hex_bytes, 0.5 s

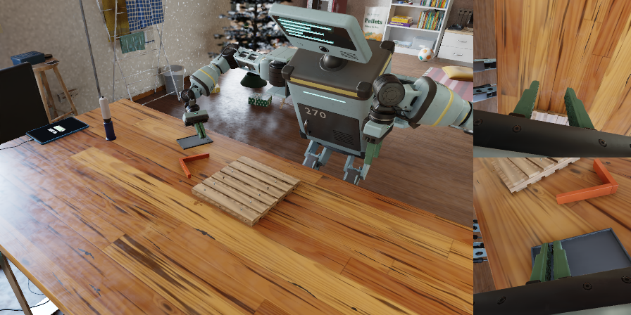R -151 786 1457, 36 57 -73, -90 0 -45, 6. L 402 552 898, 0 100 1, -63 1 -78, 41. Base. Camera 818, 0 53 85, 100 -1 0

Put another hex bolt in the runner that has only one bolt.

A887C586589366D9C7FF98008008008008008009F6800800800
